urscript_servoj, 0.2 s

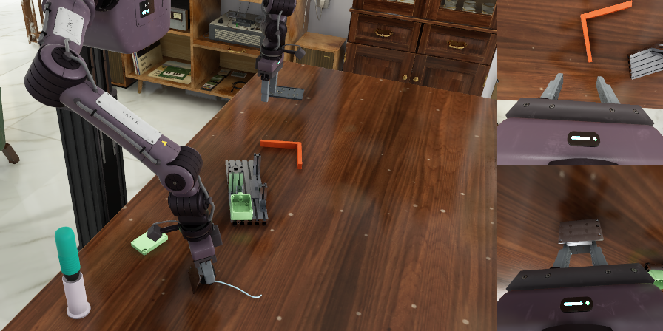R joints 63 63 -98 74 -46 2 65, 486 -419 32, 15 11 -98, -59 81 0, 35. L joints 83 59 -101 116 -76 -10 -35, 395 238 172, 0 -1 -100, -1 -100 1, 64. Torso joints 807. Base. Camera 844 -1202 873, -28 79 -54, 93 36 4
servoj([1.0912, 1.0949, -1.7044, 1.2898, -0.7961, 0.0265, 1.1298]) # right
rq_move(174) # right
servoj([1.4556, 1.0346, -1.7585, 2.0214, -1.3314, -0.1734, -0.6110]) # left
rq_move(108) # left
set_torso([0.807])
set_base([0.000, 0.000, 0.0000])

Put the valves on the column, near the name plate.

servoj([1.1148, 1.1224, -1.6920, 1.3322, -0.8272, 0.0141, 1.1340]) # right
rq_move(254) # right
servoj([1.4500, 1.0454, -1.7381, 2.0241, -1.3160, -0.1528, -0.5507]) # left
rq_move(161) # left
set_base([0.000, 0.000, -0.0002])
